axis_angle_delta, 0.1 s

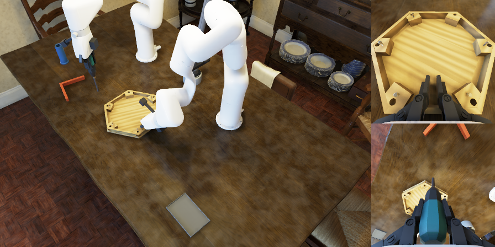R 452 -180 253, 0 0 -100, -81 -59 0, 33. L 374 98 36, 6 -73 -68, -100 -8 0, 12. Camera 828 886 1084, -42 -48 -77, -75 66 0

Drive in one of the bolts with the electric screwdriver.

right position: 0.1 4.6 -0.7; rotation: 0.02 -0.93 0.36 0.2; gripper: 2.0
left position: 0.0 0.0 -0.6; rotation: 0.98 0.00 0.17 0.4; gripper: 1.2
